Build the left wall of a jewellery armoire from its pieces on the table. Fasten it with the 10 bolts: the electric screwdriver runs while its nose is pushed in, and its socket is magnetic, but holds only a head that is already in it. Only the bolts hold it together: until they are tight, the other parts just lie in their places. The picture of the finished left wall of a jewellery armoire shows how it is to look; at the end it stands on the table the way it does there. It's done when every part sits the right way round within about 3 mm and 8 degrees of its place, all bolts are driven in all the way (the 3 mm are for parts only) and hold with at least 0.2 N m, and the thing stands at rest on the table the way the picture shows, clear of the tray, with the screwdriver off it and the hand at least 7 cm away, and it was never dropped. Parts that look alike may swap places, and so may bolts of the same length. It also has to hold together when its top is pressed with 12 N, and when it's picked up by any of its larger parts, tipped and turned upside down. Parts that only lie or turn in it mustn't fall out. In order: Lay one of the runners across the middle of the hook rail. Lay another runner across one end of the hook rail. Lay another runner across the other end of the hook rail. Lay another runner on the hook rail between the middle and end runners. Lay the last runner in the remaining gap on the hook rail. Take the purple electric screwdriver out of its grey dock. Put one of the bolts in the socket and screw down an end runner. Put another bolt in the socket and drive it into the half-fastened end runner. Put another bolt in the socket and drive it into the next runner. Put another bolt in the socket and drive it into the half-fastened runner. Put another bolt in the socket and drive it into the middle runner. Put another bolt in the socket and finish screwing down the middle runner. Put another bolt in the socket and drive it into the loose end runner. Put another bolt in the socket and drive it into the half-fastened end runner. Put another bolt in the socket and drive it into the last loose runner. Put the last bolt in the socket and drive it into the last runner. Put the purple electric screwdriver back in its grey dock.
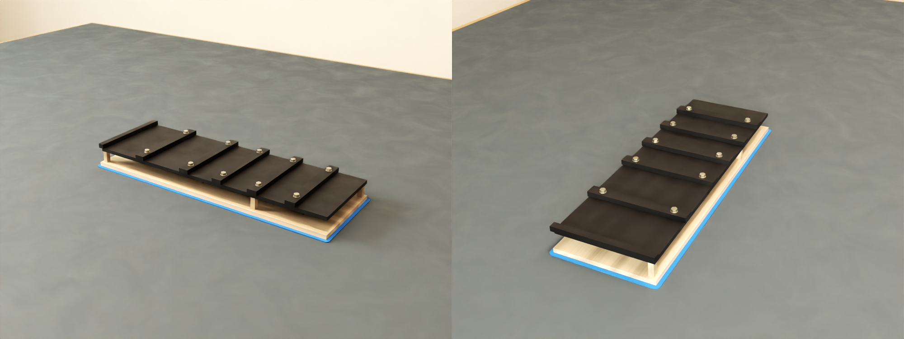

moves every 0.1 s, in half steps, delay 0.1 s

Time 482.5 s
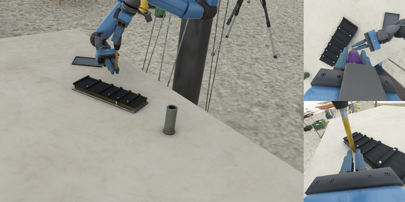C529 R476666611545529415412500453012e485593705 L474630611466594503512501599037e567595635

R469492570512494507500
R466498590526486515500 L501498498500498500500
R465510604536480523500 L497506485500490500500
R466520610540478526500 L490516470500480500500
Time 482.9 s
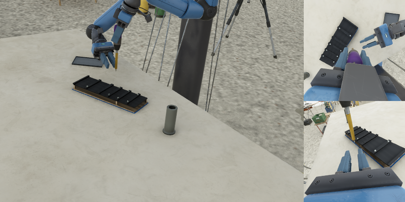C529 R469665625547540421414500449026e491595713 L474630610466594503511501599037e567595635

R466524610542478530500 L486522453500476500500
R465524607543476533500 L483524447500476500500
R461520609541476535500 L489522456500484500500
R460516611540476536500 L493514469500492500500
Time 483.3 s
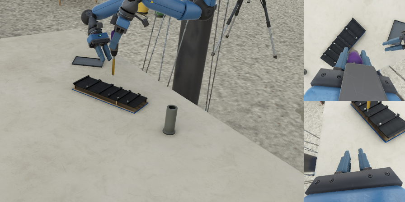C529 R461669649545571446423499436026e497595719 L471635601466594498495500600037e563595634

R461518609536478535500 L498506486
R466522600531480532500
R477530566521486522500
R488534529511492511500
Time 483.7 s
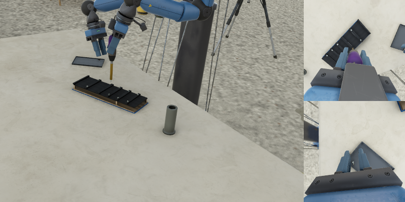C529 R453673672531591473435500424026e503595722 L470637597466594497491500600037e561595633

R494524508
L498498499
hold
hold
